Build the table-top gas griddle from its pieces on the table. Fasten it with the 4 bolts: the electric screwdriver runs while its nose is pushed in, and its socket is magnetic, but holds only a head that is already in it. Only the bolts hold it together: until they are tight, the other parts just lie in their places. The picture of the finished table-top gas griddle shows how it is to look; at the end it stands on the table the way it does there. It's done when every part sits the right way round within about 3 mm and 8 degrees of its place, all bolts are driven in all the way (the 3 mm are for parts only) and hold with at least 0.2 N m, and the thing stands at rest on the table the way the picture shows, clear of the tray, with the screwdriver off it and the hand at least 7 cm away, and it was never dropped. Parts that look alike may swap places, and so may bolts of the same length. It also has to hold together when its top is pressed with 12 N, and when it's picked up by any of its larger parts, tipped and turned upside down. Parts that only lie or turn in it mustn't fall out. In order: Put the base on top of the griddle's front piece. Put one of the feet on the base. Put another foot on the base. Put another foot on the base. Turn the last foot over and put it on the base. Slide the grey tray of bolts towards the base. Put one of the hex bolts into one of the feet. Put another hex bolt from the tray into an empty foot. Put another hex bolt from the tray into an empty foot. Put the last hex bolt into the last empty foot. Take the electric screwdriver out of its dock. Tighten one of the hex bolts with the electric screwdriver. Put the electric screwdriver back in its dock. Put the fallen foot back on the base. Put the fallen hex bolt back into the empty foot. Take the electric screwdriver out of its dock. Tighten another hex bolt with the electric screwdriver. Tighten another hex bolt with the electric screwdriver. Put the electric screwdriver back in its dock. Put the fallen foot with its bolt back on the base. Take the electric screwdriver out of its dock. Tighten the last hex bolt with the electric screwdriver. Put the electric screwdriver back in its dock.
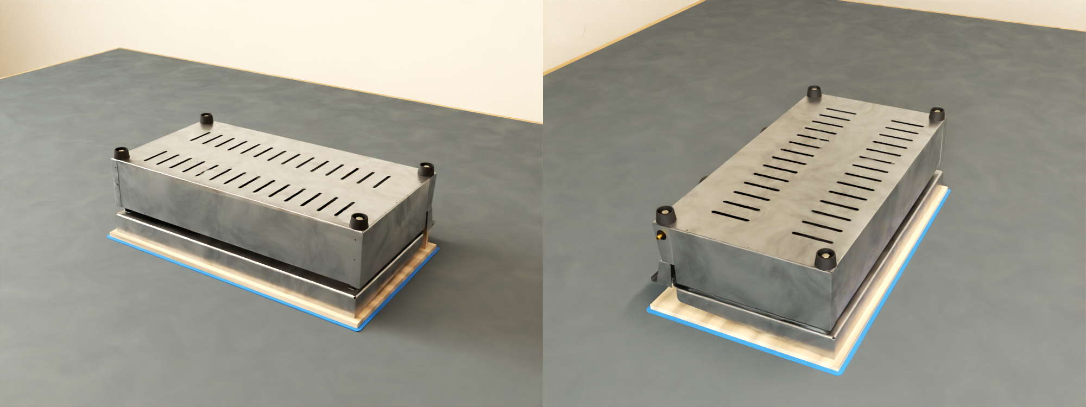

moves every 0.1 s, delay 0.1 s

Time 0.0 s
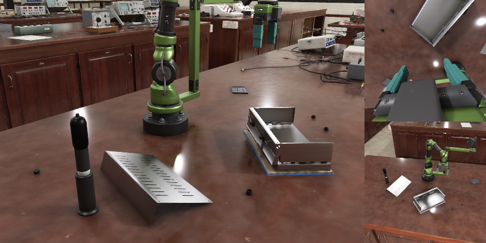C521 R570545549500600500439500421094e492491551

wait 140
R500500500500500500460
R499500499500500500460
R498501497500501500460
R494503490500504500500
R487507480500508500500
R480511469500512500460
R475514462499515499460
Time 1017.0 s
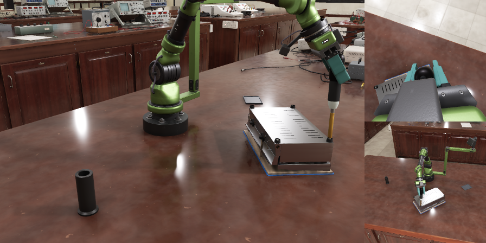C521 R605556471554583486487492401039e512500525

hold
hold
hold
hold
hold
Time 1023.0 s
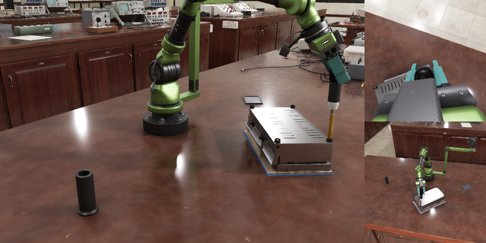C521 R605557471554583486487492401039e512500525

R500500501
hold
hold
hold
hold
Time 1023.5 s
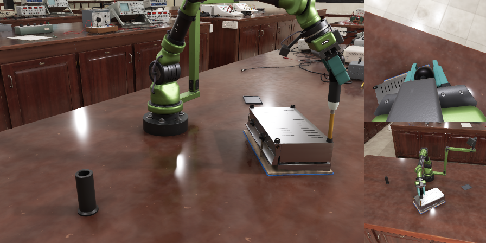C521 R605557471554583486487492401039e512500525

hold
hold
hold
hold
hold
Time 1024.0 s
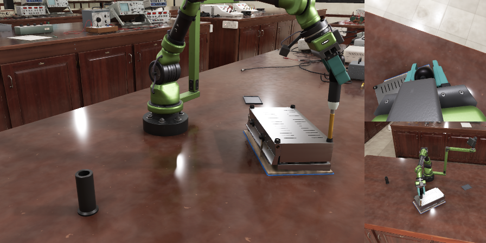C521 R605557471554583486487492401039e512500525

hold
hold
hold
hold
hold
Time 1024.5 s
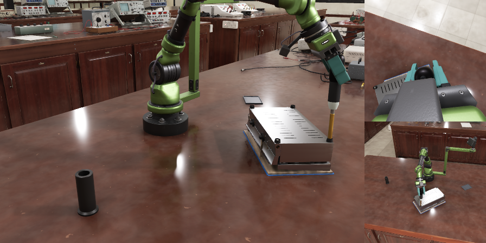C521 R605557471554583486487492401039e512500525

hold
hold
hold
hold
hold
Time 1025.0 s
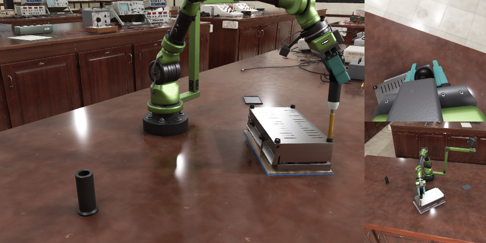C521 R605557471554583486487492401039e512500525

hold
hold
hold
hold
hold
